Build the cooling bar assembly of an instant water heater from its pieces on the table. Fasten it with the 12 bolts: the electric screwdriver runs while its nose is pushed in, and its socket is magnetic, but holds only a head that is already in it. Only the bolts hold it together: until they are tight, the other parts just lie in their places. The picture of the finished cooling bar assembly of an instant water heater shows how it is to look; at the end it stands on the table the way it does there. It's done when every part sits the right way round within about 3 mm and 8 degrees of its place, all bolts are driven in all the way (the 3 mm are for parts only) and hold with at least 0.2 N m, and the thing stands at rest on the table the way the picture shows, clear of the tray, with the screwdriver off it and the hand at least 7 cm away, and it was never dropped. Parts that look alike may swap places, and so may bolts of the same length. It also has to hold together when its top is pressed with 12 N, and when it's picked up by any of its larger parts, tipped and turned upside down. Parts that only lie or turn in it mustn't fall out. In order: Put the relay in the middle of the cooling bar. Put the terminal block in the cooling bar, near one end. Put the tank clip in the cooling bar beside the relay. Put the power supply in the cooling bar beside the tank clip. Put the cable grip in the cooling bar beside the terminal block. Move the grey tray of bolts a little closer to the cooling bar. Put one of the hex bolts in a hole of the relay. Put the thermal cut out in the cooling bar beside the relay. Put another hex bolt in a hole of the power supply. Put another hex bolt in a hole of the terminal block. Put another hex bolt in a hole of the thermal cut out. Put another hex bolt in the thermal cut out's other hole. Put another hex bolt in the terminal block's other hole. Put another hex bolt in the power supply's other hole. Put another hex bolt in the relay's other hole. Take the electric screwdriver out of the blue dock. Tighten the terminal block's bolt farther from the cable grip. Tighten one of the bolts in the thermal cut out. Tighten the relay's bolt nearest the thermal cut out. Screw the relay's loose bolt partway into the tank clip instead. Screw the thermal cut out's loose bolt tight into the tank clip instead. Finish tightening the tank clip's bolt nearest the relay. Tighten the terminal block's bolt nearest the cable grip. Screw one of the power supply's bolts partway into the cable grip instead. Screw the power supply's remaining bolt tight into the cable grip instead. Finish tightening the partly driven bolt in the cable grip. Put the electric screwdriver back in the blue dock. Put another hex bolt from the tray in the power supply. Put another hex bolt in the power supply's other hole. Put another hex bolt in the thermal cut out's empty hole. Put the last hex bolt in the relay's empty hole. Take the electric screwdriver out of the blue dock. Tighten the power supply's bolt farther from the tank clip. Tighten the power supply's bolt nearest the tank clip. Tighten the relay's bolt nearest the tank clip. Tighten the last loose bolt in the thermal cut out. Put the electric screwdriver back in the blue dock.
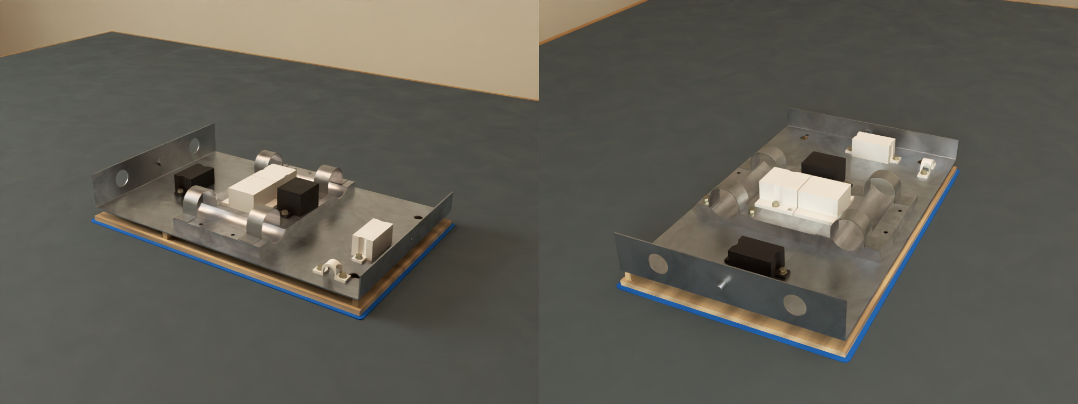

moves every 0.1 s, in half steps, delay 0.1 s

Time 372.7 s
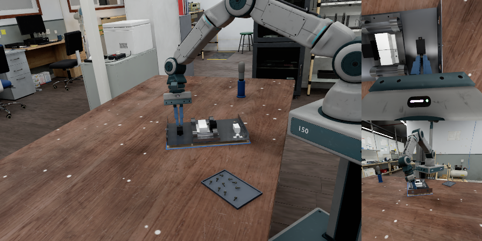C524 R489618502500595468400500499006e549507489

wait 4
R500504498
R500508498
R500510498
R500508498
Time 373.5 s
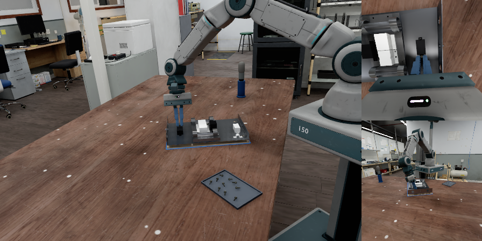C524 R489619502500595468400500499006e549507489

R500506498
hold
hold
R500500502
R498500502
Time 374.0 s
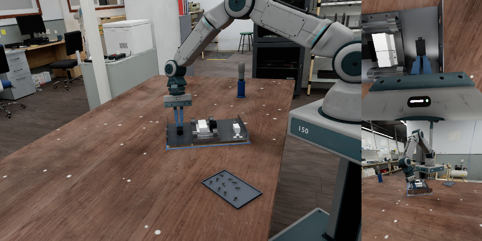C524 R489620502500595468400500499006e549508489

R498500500
R500502498
hold
R500504500
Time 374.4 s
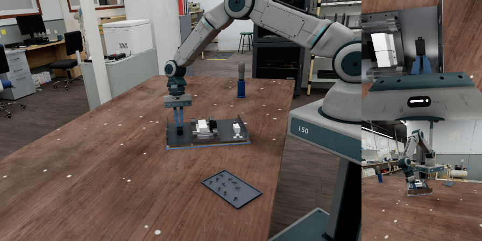C524 R489621502500595468400500499006e548508489

R500506502
R502506500
R502504500
R500502498
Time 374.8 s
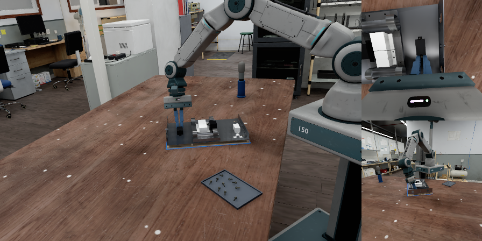C524 R489622502500595468400500499006e548509489

hold
R500502496
hold
R502502496
R502502498
R502502500
R502504502
R500502502
R498502502
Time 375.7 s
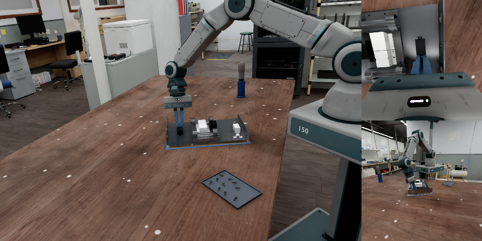C524 R489622502500595468400500499006e548509489

R498502500
hold
R498502498
R500502500
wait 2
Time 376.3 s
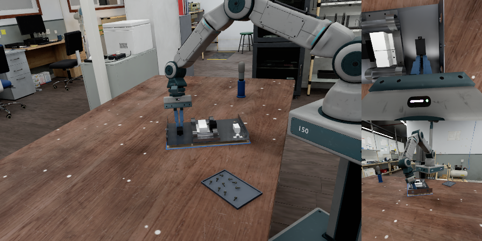C524 R489622502500595468400500499006e548509489

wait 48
R500500500
hold
hold
hold
hold
hold
R500500500500500500506
hold
R500496500
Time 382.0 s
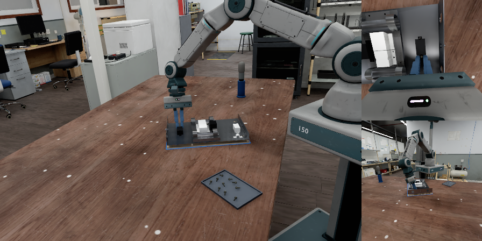C524 R489622502500595468400500499012e548509489

R500480504
R500460506
R506438500502500500500
R511426487506500500500
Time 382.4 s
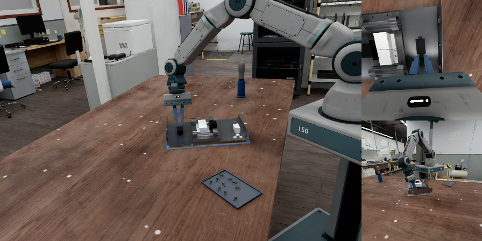C524 R489618503500595468400500499012e549507489

R515418469508500500500
R516416453510500500500
R519420445514500501500
R523426441518496503500
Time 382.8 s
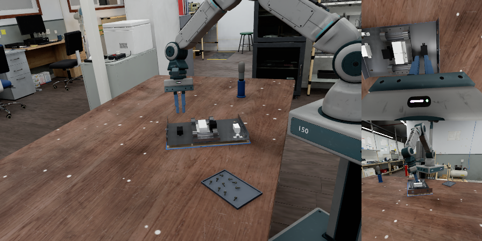C524 R492601497500596473400500499012e555492481

R525438433524494507500
R527452429528490509500
R525466431533488510500
R523476437533488510500
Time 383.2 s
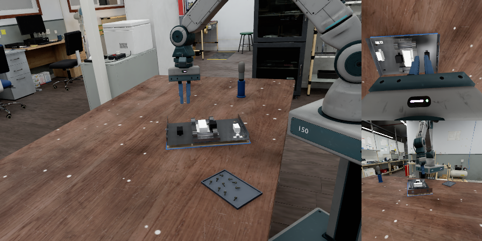C524 R497588483496599490400495494012e564475464

R519486439533488510500
R519492441535486510500
R519496441535486510500
R521498443534488508500
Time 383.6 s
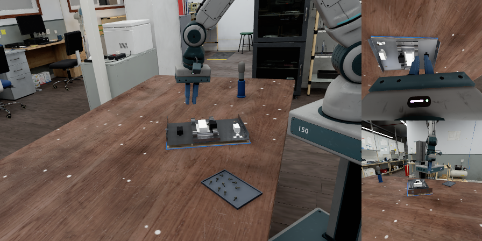C524 R501584470487598514402490483012e571466447

R521500445534488506500
R519500445534488506500
R519502443536488506500e511506393
R519506443536488506500
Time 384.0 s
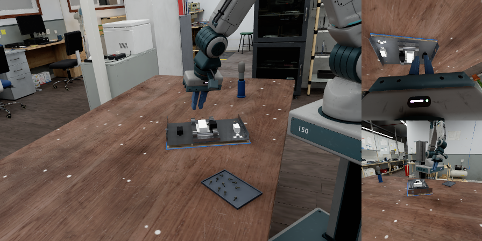C524 R506584458479591536405490471012e575464428

R521512439534486506500
R523516441534484508500
R521524441534482508500
R517532439532482508500
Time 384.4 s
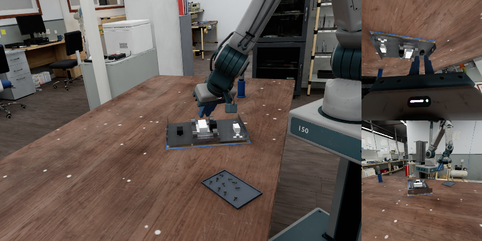C524 R511586446470578555409494459012e578468405

R517548439529480511500
R519560439525476511500
R521572441523474511500
R517578447519474513500
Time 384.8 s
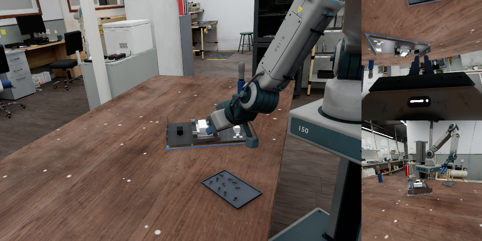C524 R515596433456562564417498445012e581483378

R516580453517476511500
R516576459514480509500
R513566471508486508500
R507554484504492504500
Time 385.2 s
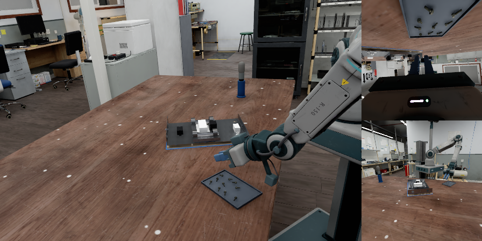C524 R518612423440550563428500431012e589509355

R504538494502496502500
R502524498
R502512500
hold
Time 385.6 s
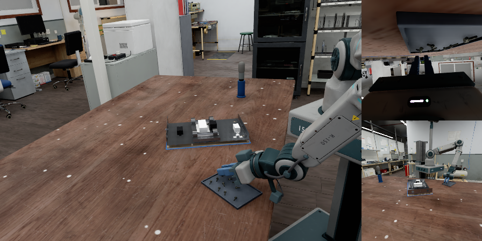C524 R520621421436547561430500428012e591520350

hold
hold
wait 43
R500502500
R500506502500502500500
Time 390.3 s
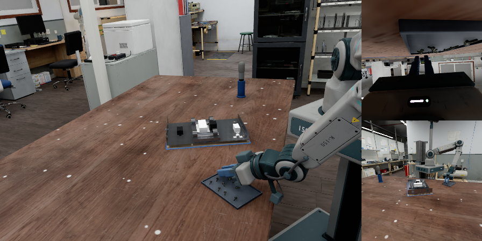C524 R520621421436547561430500428012e590520350

R500508502500504500500
R498508500e498508498
R498508500
R500506500
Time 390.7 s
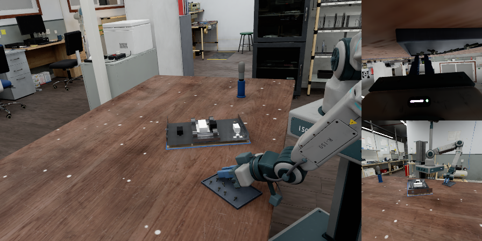C524 R520623421438547563429500429012e590522350

hold
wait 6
R500500502
hold
hold
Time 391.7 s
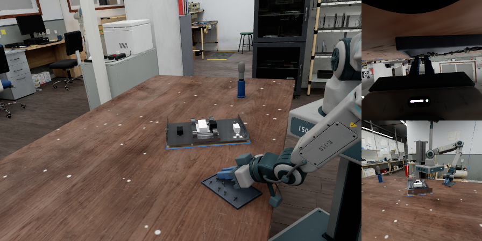C524 R520624421437547562429500429012e590523350

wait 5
R498500500500500500497
hold
hold
hold
hold
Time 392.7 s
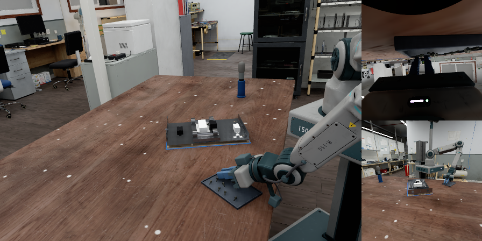C524 R519624421437547563429500429012e590523350

hold
R500500500500500500497
hold
hold
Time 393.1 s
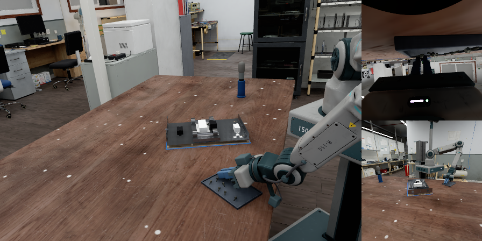C524 R519624421437547563429500429006e590523350

hold
R502496500
R502484500
R502474502
R500476502
R500482500
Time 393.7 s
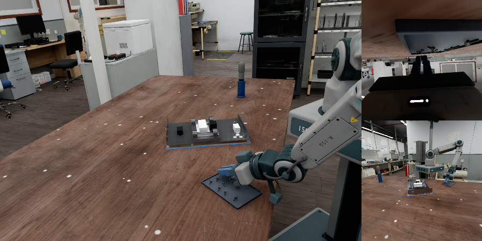C524 R520621421437547563429500429006e590520351

hold
hold
hold
hold
hold
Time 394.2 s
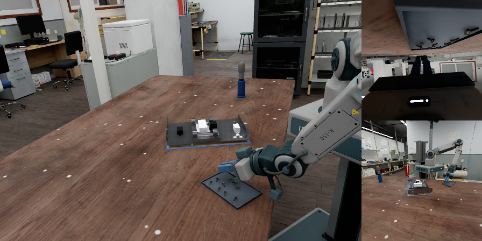C524 R520619421437547563429500429006e591517351

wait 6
R500504500
R500512500
R500518500
R500518500
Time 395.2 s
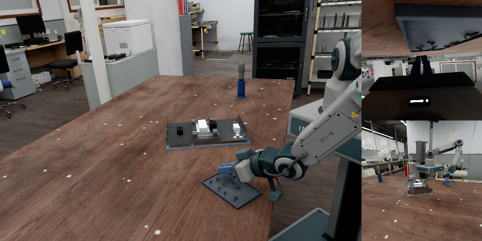C524 R520620421437547563429500429006e590518351

R500516500
R498512500
R498508500
hold
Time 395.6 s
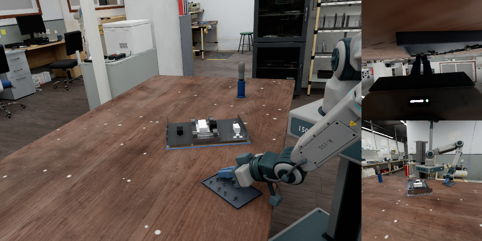C524 R520623421437547563429500429006e590522350

hold
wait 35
R500500500500500500506
hold
hold
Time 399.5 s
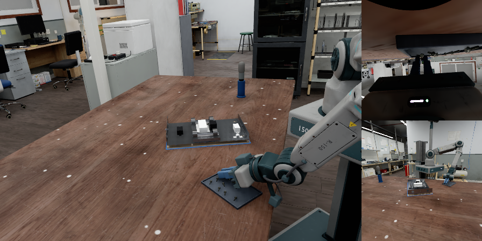C524 R520623421437547563429500429012e589522350

hold
R500494500500506498500
R502484498498512498500
R502482496496520498500
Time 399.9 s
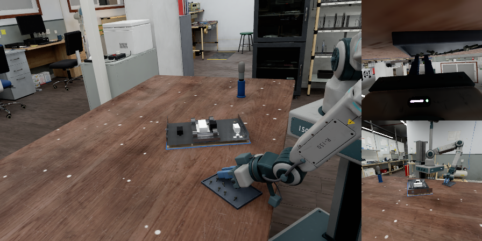C524 R520623421440547564427500431012e589521351

R504488494496530496500
R504494494496538496500
R504496494498540498500
R506496492498538498500
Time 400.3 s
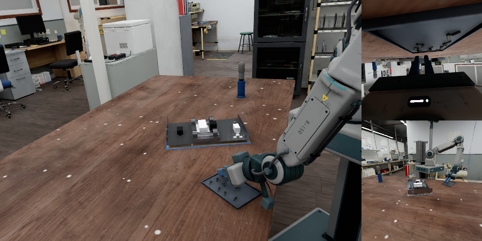C524 R520620420456550575414500450012e579511358

R506496490496538500500
R506496492494538500500
R506498492494538500500
R506498492492538502500
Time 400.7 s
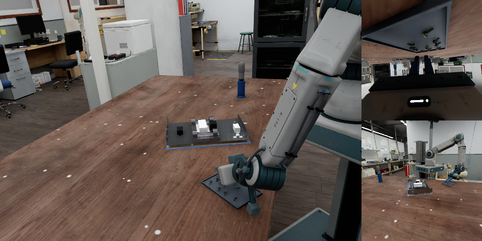C524 R522619418478553582403499475012e569507367

R504498492490538502500
R506496492488536501500
R506498492486536501500
R506498492486536501500
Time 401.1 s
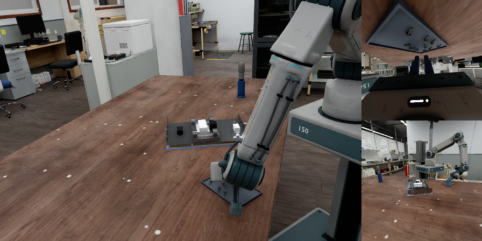C524 R523619416500559581400497503012e561505374

R504496494488538501500
R504496494490538498500
R506496492492538498500
R506498492496538496500
